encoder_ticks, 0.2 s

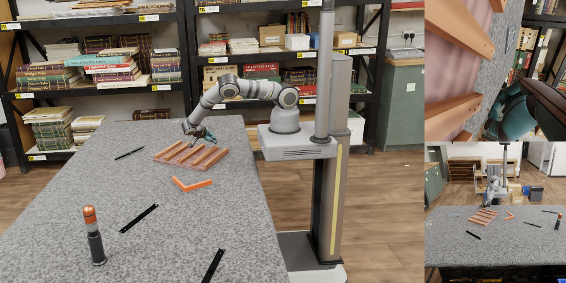R joints -11 69 -29 81 -19 73 73, 372 -190 51, -77 -1 -64, 1 -100 0, 0, tips 15 34 90, 16 45 92, 5 36 58. Torso joints 570. Base. Camera 391 1571 743, 0 -93 -36, -100 2 -6
1927,2833,1714,2971,1829,2875,2882,0,15,34,90,16,45,92,5,36,58,570,0,0,2048

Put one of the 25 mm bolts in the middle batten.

1923,2810,1707,2986,1825,2875,2877,0,16,36,90,16,44,91,5,36,58,570,0,0,2048
